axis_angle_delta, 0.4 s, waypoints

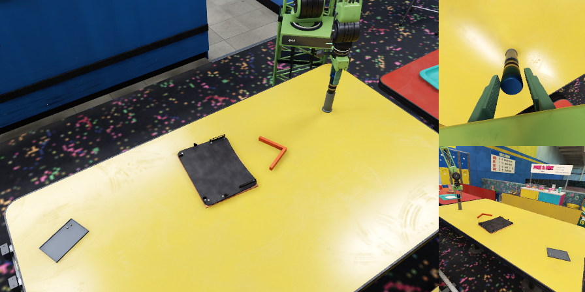R 586 134 933, -1 0 -100, -97 -23 0, 48. Base. Camera 1991 -79 1971, -66 -15 -73, -19 98 -3

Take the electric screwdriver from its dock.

position: 0.0 0.0 -3.2; rotation: 0.54 0.69 -0.48 0.1; gripper: 4.8
base: 0.0 0.0 0.0
